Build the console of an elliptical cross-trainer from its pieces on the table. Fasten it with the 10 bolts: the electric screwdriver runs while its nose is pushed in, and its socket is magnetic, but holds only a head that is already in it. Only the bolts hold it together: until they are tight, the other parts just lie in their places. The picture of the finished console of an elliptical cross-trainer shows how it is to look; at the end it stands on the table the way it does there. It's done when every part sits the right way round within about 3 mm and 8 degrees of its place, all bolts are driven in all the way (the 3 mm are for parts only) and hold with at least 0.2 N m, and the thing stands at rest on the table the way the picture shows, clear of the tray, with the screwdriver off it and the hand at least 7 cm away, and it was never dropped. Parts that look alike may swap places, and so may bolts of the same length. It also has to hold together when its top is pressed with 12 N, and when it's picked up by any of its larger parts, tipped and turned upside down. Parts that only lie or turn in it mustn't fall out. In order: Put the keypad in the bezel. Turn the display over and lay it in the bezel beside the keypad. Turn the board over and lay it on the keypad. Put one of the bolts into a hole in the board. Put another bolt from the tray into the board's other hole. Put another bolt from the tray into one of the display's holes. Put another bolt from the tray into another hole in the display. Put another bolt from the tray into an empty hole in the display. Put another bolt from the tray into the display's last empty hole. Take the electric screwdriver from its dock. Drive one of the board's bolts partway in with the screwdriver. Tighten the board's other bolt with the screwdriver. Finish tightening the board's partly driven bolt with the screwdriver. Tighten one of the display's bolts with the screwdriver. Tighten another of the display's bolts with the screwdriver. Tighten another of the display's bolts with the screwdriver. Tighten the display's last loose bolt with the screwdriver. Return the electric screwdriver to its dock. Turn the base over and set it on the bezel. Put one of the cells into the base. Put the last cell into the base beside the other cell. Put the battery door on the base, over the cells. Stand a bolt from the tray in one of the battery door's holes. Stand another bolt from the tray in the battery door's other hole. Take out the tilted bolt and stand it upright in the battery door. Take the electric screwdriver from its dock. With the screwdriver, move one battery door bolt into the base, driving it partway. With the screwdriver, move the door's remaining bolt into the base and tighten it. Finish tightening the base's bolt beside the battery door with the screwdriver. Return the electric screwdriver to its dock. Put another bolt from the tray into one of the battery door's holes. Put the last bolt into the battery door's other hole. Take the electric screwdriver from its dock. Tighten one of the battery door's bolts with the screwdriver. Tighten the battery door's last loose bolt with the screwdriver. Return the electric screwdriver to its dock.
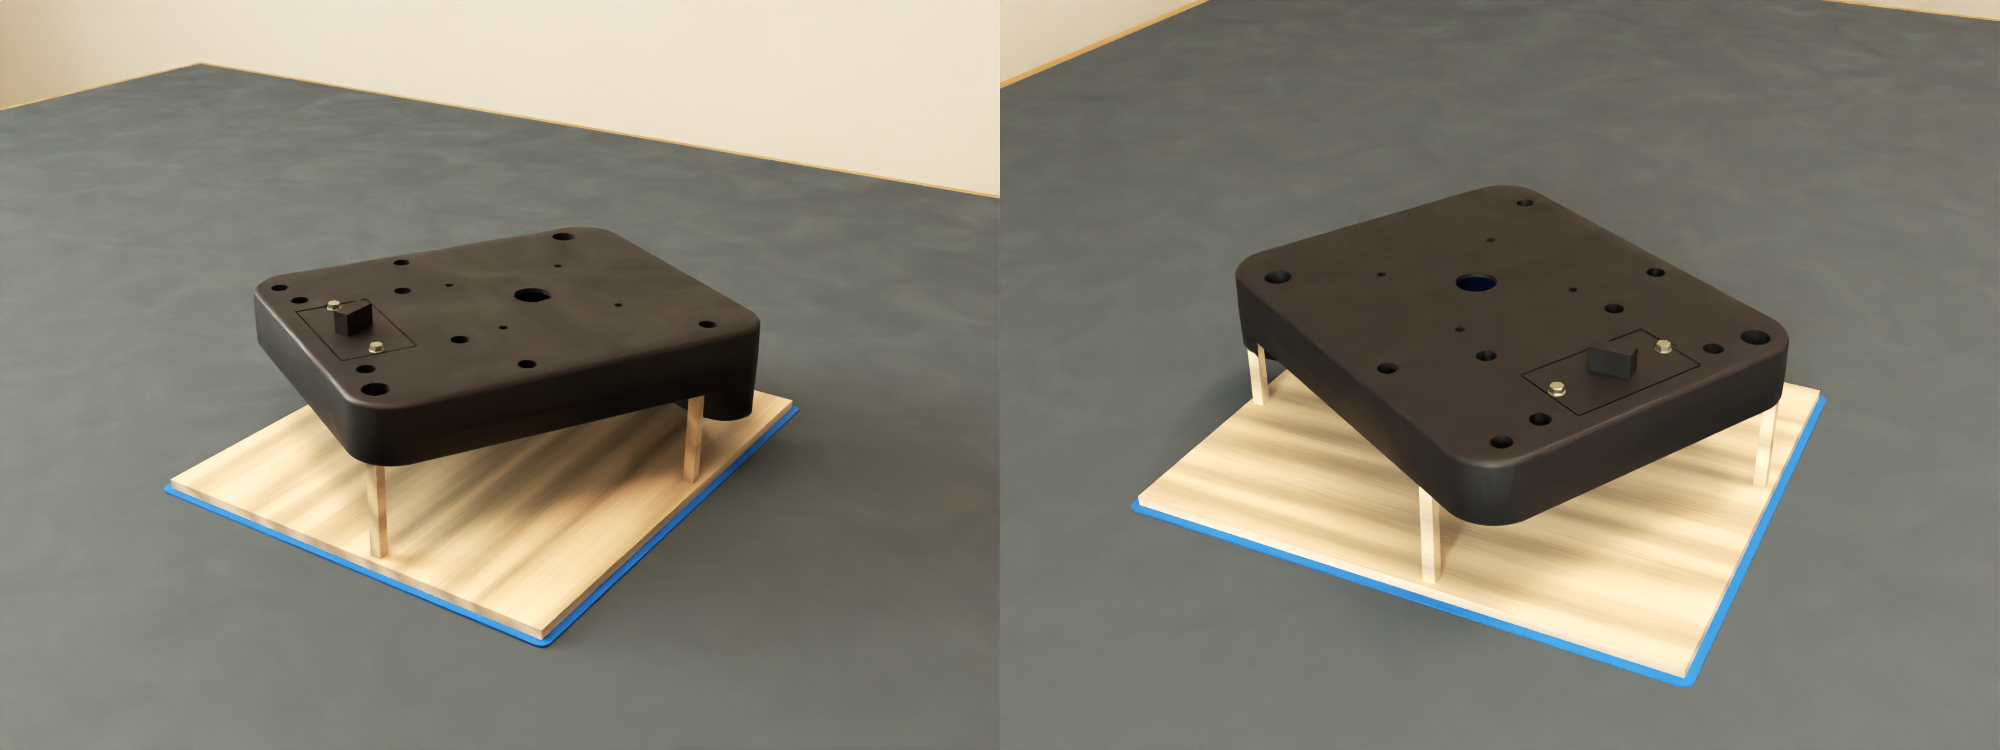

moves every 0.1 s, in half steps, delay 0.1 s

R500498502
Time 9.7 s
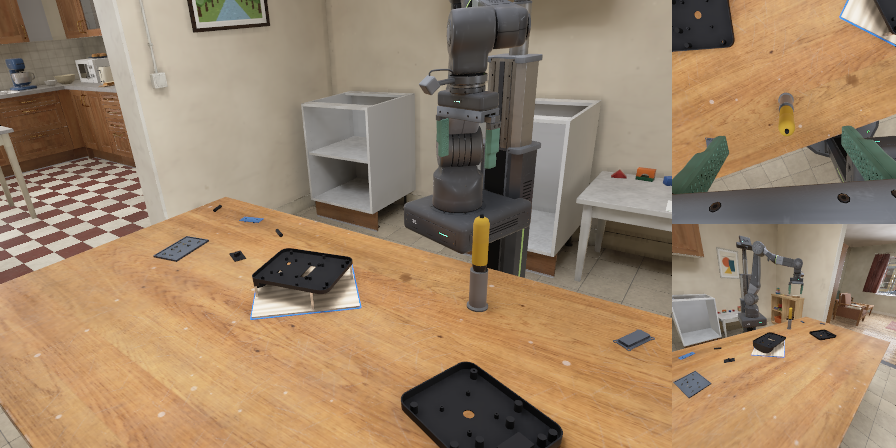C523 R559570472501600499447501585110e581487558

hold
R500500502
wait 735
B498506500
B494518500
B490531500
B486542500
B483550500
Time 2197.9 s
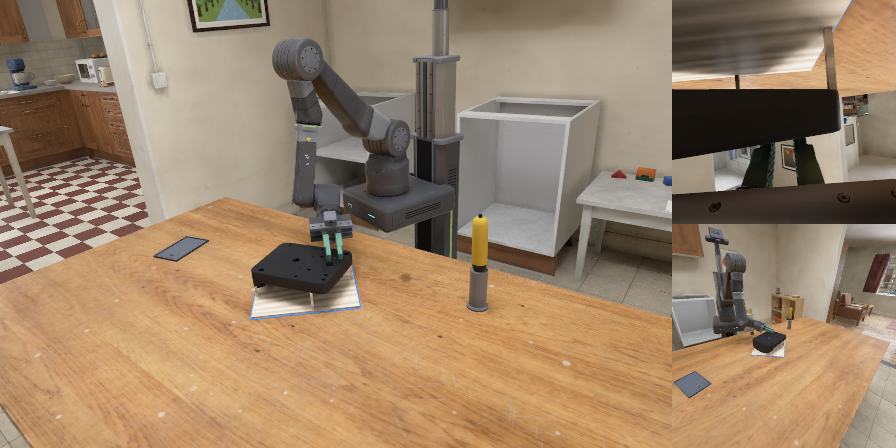C523 R490636508506532406600501507017e476524566

R502498502
hold
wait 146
R502494502
R502486502
R500482502
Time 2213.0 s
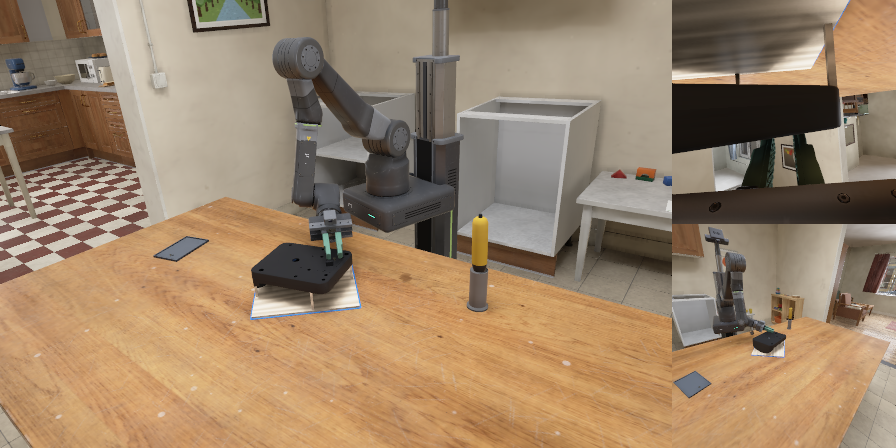C523 R490635508506532406600501507017e476523567

R500482502
R499474504
R499464504
R497458504
R500454502
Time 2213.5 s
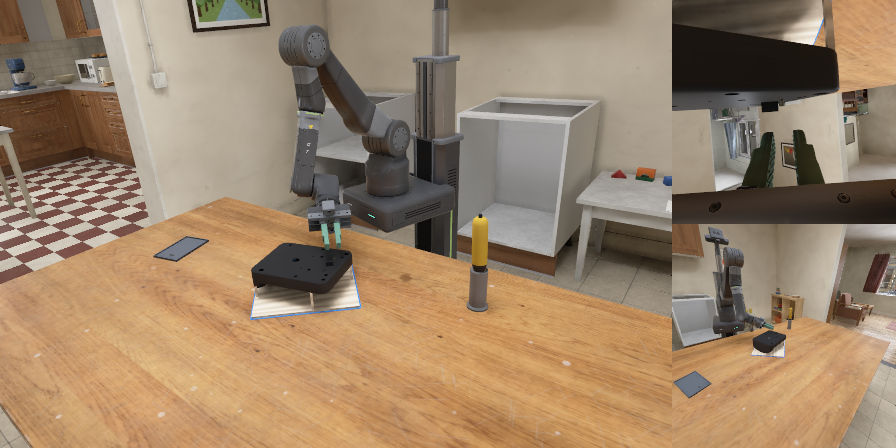C523 R489628508506532406600501507017e480517571

R500462500
R502476498
R502488500
R502494502
hold
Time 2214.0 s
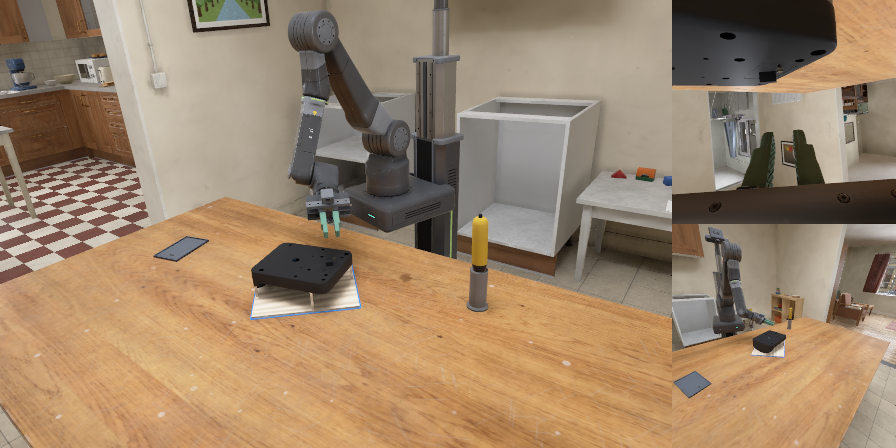C523 R489621508506532406600501507017e486509576

hold
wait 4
B501498500
B503490500
R500498502 B508478500
B512466500
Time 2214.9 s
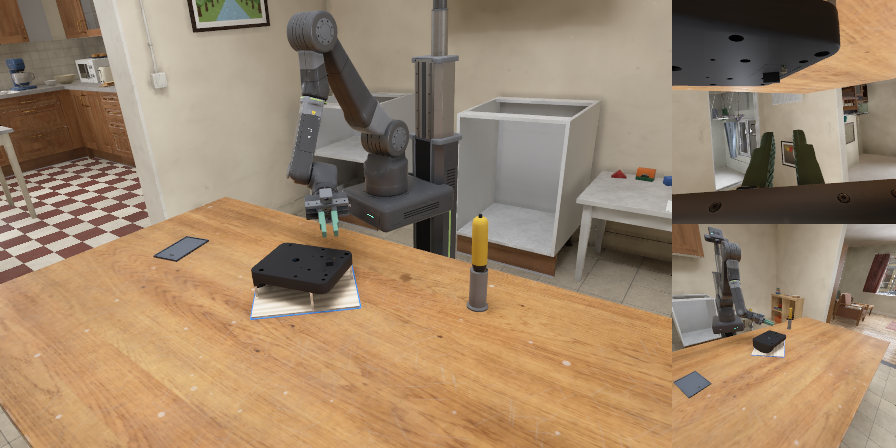C523 R487621510506533406600501507017e485509578

B516457500
B518449500
B520445499
B521443499
B520445500
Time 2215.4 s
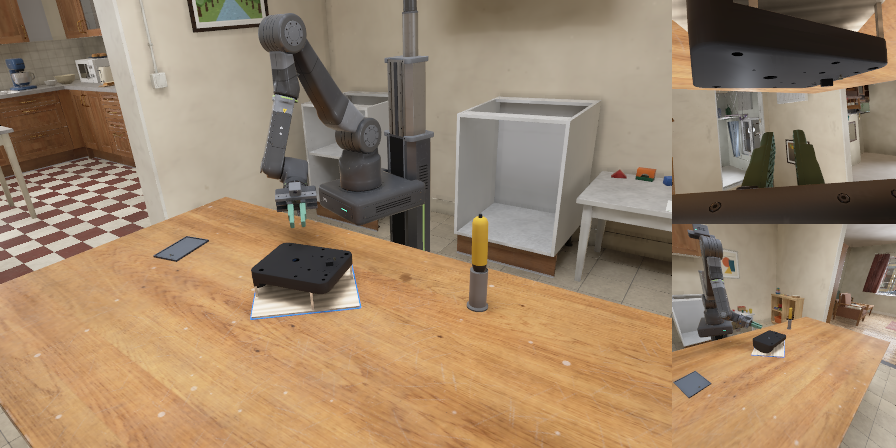C523 R465621528506532406600501507017e465509594

B518449500
B516456500
B512466500
B508478500
B504490500
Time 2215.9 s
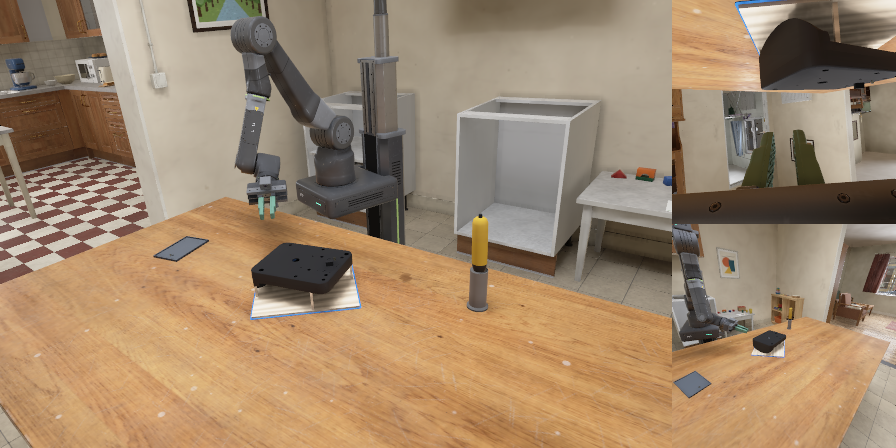C523 R444621544506532406600501507017e443509612

hold
hold
hold
hold
hold
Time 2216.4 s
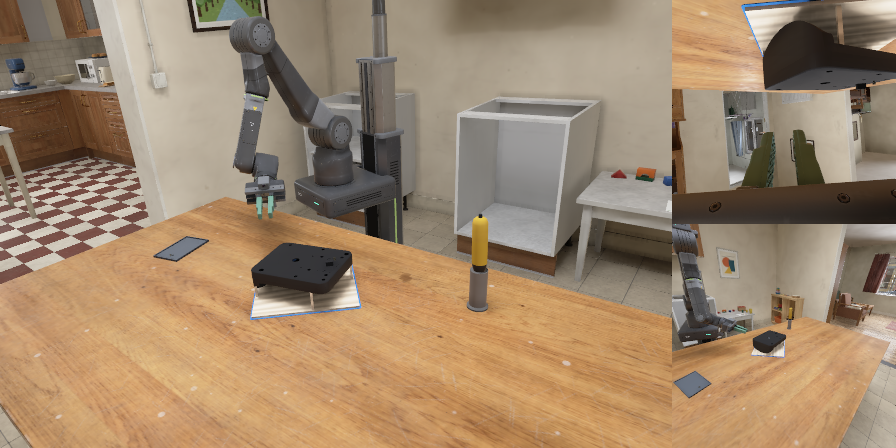C523 R444621545506532406600501507017e441509613

hold
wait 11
R502496502
R500488502
R500480502500500502500
R502480500499496506500
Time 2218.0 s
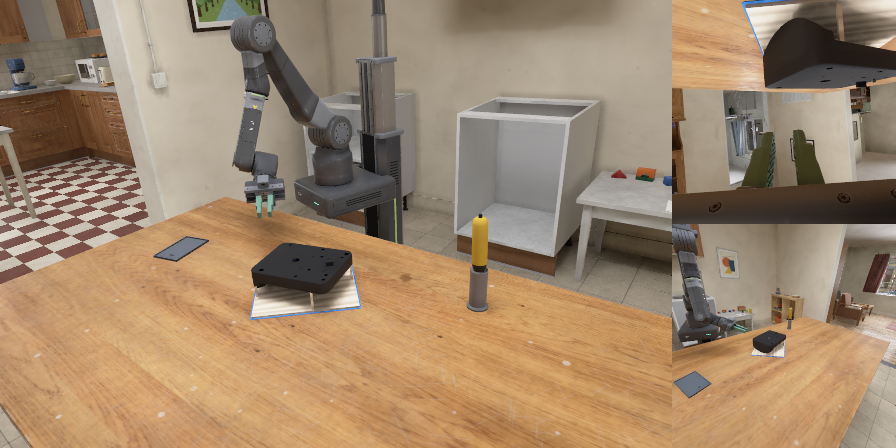C523 R443619545506532406600501507017e442508614

R502482500500492510494
R498488502501486520500
R495492503500480526500
R489496506500478528500
R482496509499478530500
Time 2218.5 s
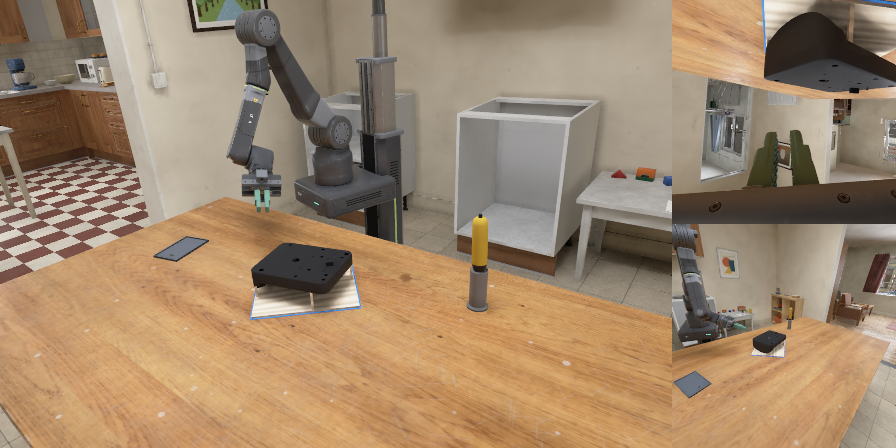C523 R443616545513534407596518520011e445504618

R476500510497478530500
R474502512497478530500
R472504514500478528500
R474502512498478528500
R478502509497478530500
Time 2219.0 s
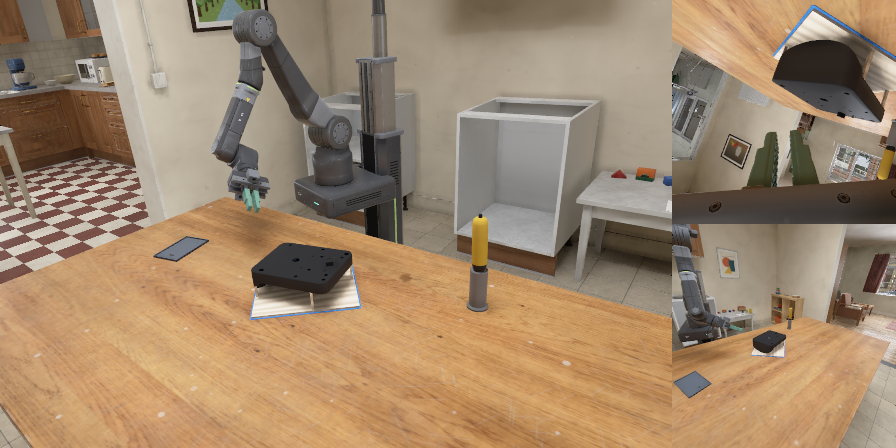C523 R435616548522538410581544538011e442504621

R483502507497478530500
R485502508498478528500
R484504510498476528500
R482504509496476528500
R478504509496478528500
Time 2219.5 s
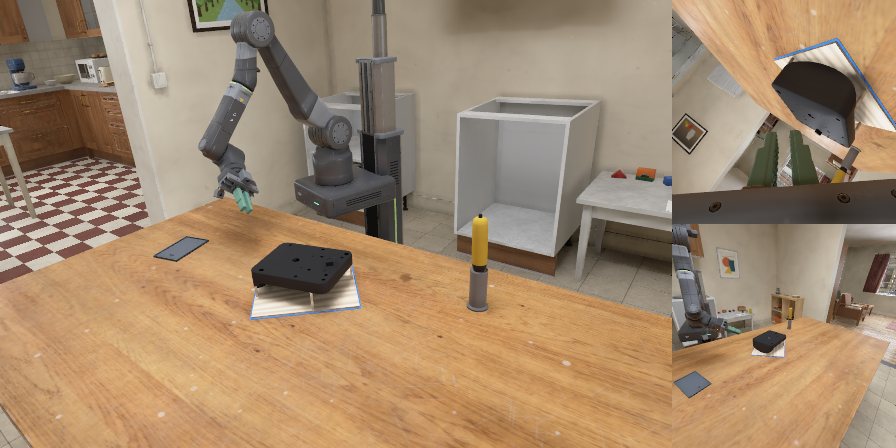C523 R430617550531542415555565552011e440505621

R476504510495478530500
R478504511495476530500
R478504511496476528500
R478504511496476526500
R476506510494476527500
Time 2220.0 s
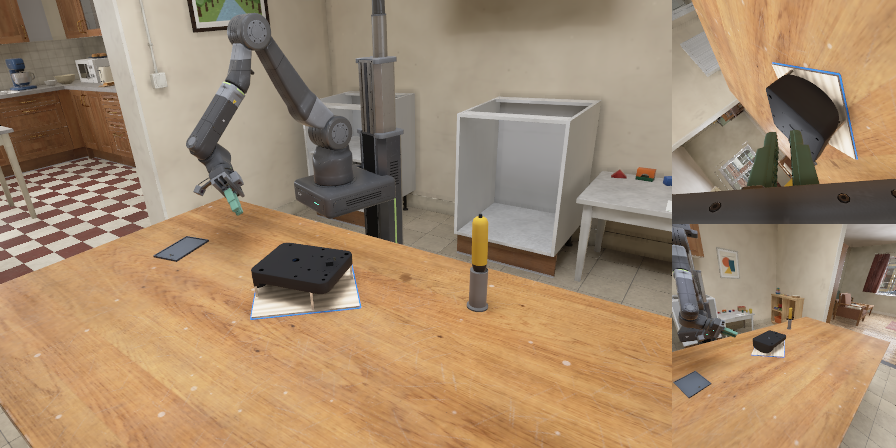C523 R423619552537548420523578558011e438506622

R472506510494476527500
R472506510496476526500
R472504510496476528500
R472504512494474527500
R472506514494474525500
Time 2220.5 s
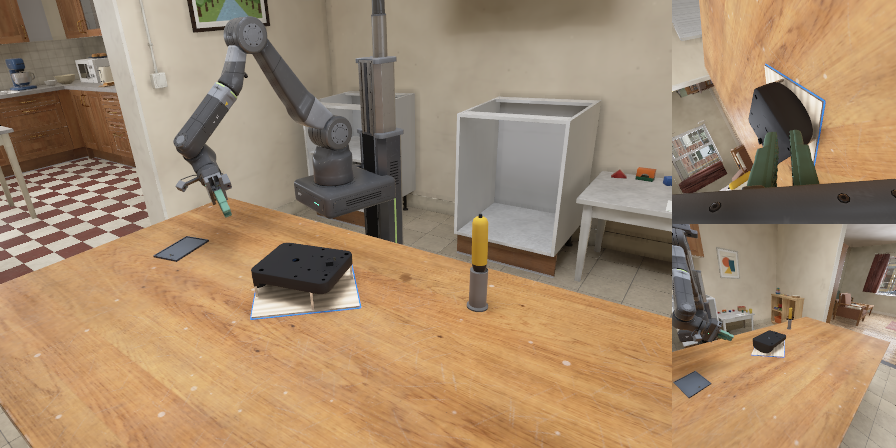C523 R415621555542554427487583555011e435508621

R472506512494474525500
R474506510494474525500
R476506510494474525500
R476506510494474525500
R478506509494474523500
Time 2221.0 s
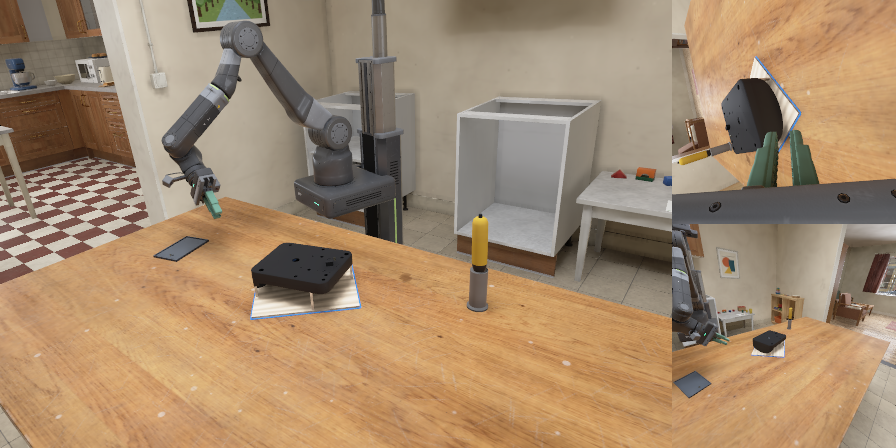C523 R408623558545561435455579542011e432511621

R480506509494474523500
R476506510494474525500
R476504510494472523500
R476504510494472523500
R478504509494472523500
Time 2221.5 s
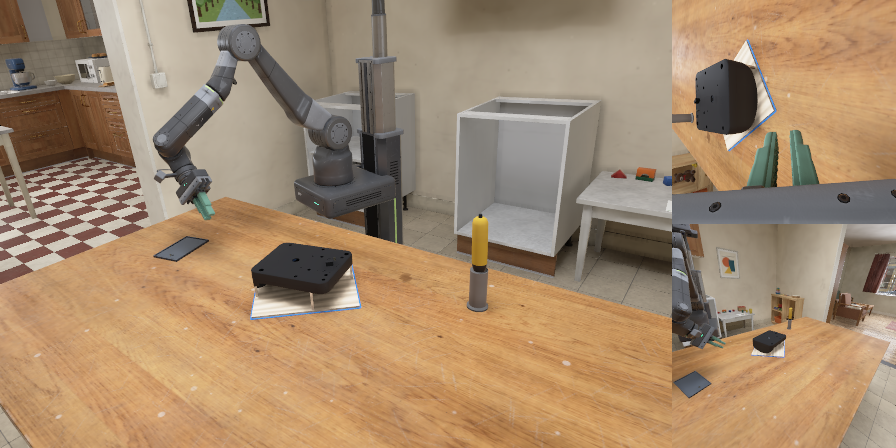C523 R401625560547568444429567522011e430513619

R478504509494472523500
R480506509494472523500
R480506509495472521500
R480506509495472521500
R476504510495470521500
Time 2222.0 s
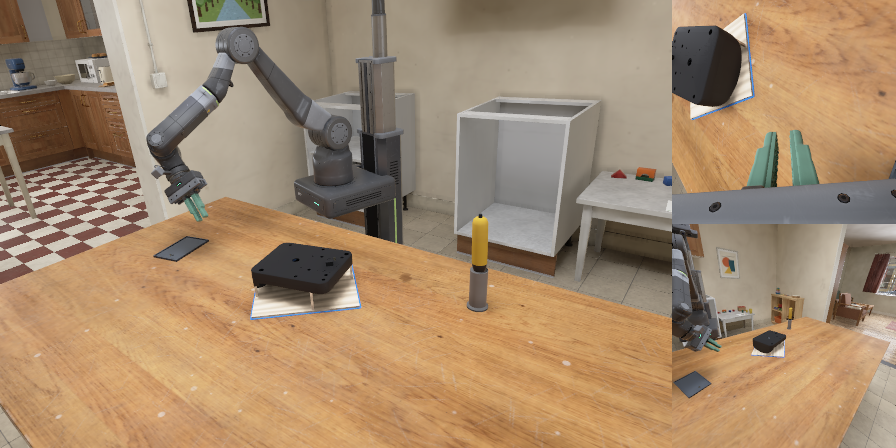C523 R395626563545575452414550497011e428514618

R476504510495470521500
R476508510495470521500
R476510510497470520500
R476508510497470520500
R476506510497470520500
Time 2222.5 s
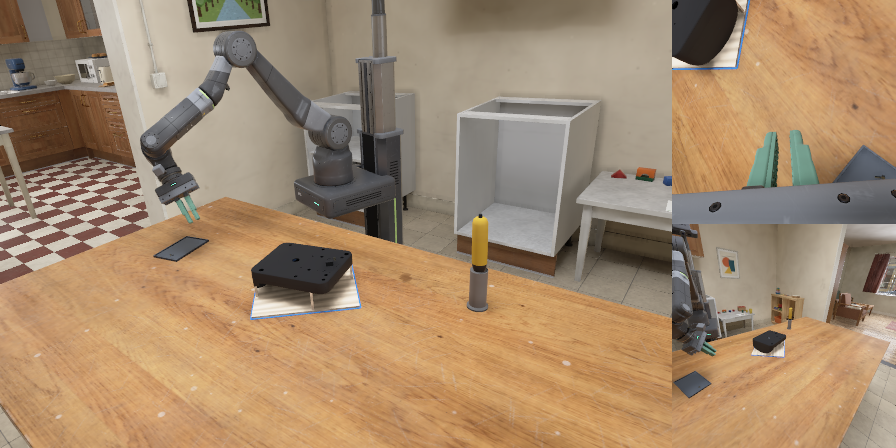C523 R387629565542582462410532469011e427517617

R478506511497470520500
R478510509497468520500
R478512509497468520500
R478512509497468518500
R480510509497468518500
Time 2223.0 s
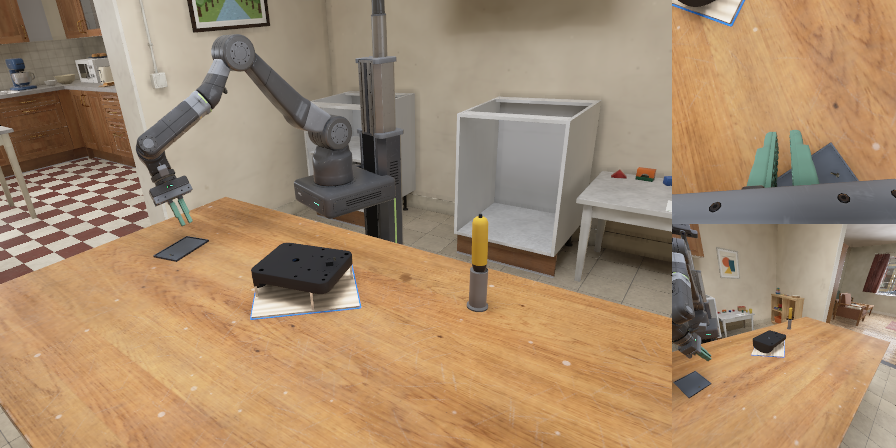C523 R381632568536588471420514442011e426519615

R481512507497468518500
R481514507499468518500
R483514507499468518500
R483512507500468516500
R483512507500468516500
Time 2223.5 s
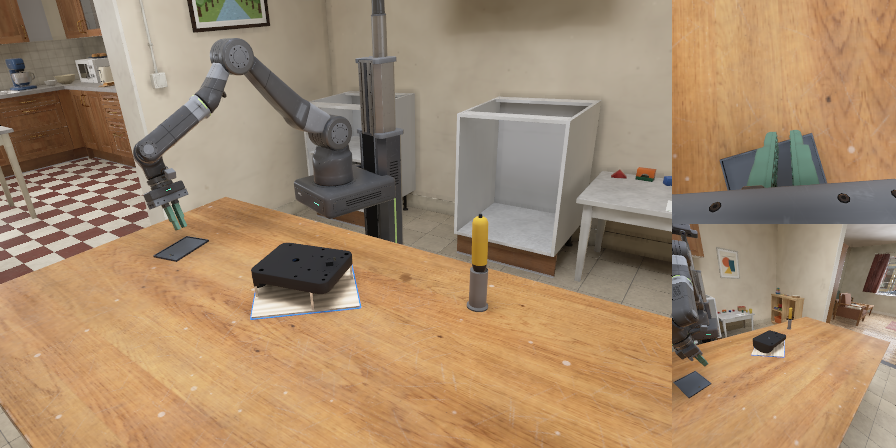C523 R375636570529594480441501419011e425521612

R485514508500468516500
R489514508502466516500
R489516506502466516500
R489516506502466516500
R487518506502468514500
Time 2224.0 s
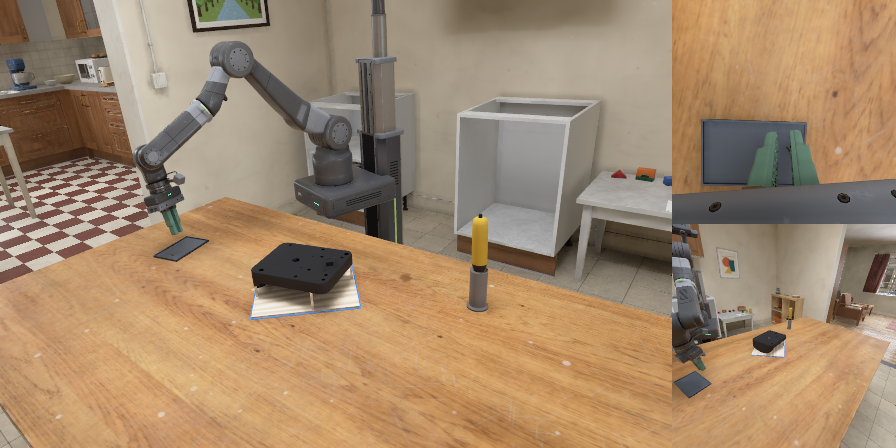C523 R371640571519597488470494405011e425523610

R489518506504468515500
R489518506504466515500
R487518506504466515500
R487520506504466513500
R487520506504470511500
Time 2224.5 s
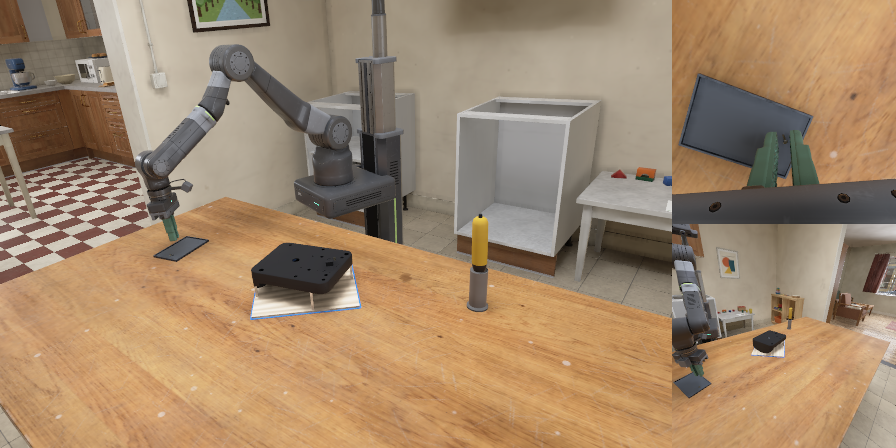C523 R367646573508600496503496400011e425525607

R489518506504474511500
R493512505505480509500
R495508503503486507500
R498504502501492504500
hold
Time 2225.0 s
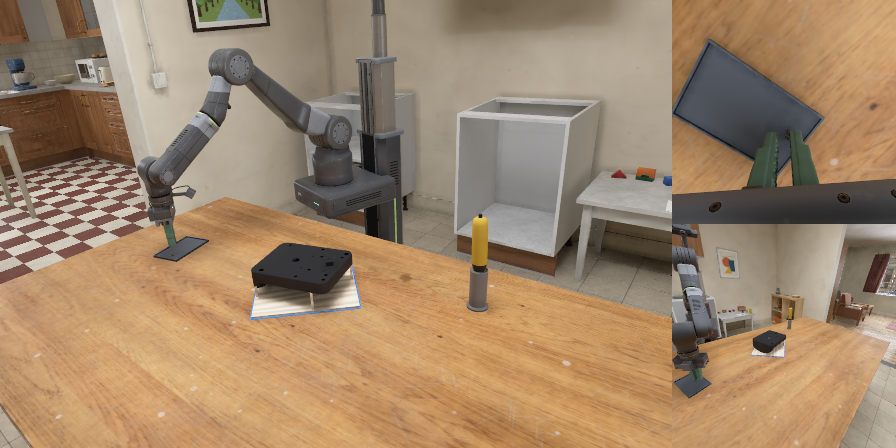C523 R365650574501600501523501403011e425528605

hold
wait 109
R500500502
R494512497500498500500
R489526494500496500500
R487530494
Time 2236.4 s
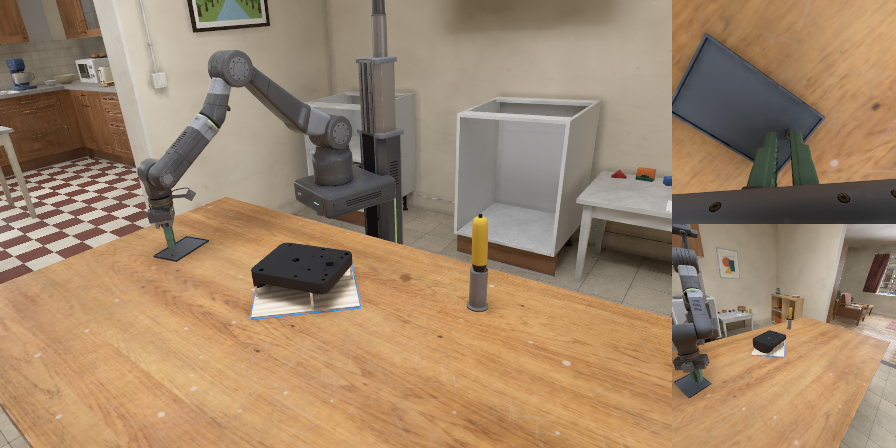C523 R364652573501600501525501403011e424529604

R490526497500498502500
R496520497
R500514498
R502510500
hold
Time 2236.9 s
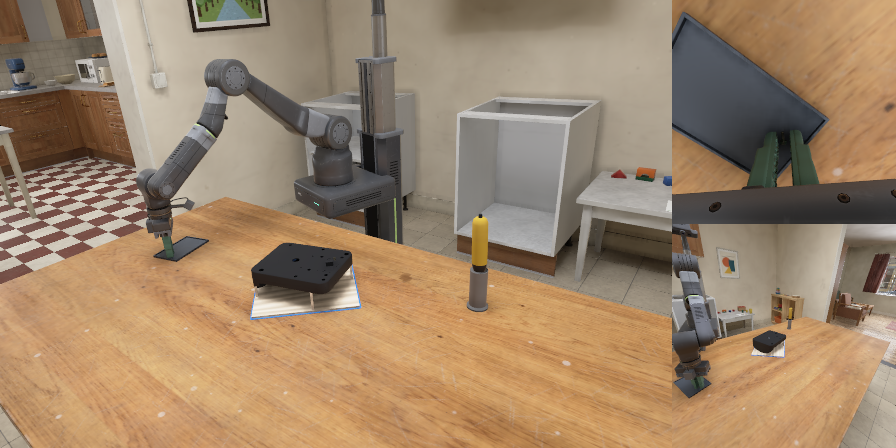C523 R362658572500600501526501403011e421534601

R502500502500500500497
hold
hold
hold
R502500502500500500497
hold
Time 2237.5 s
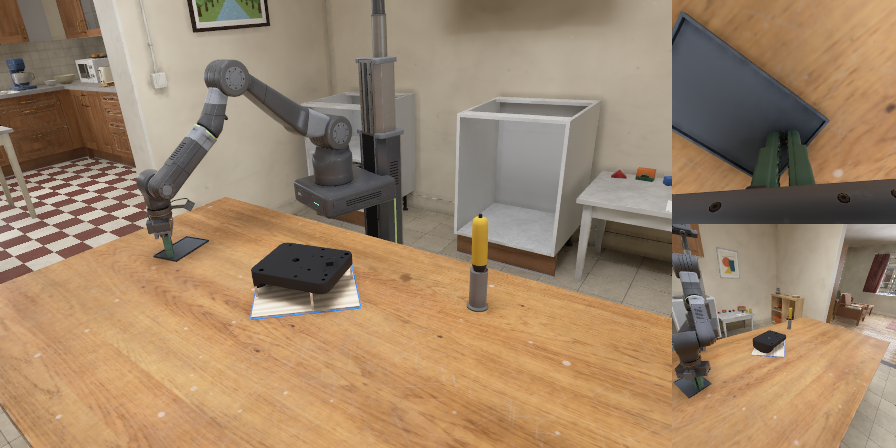C523 R362659572500600501526501403007e421535601

hold
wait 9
R502494502
R503486505
R505486507
R506496511
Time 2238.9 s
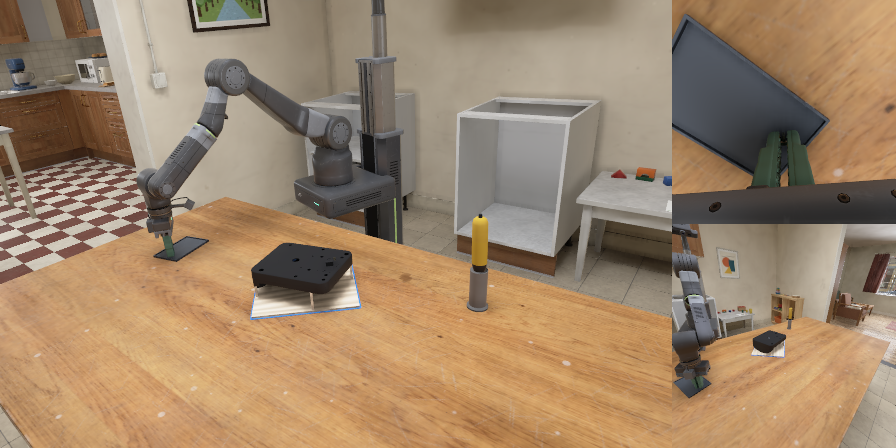C523 R362657572500600501526501403006e421534602

R505504509
R503508505
R502506502500500500505
hold
hold
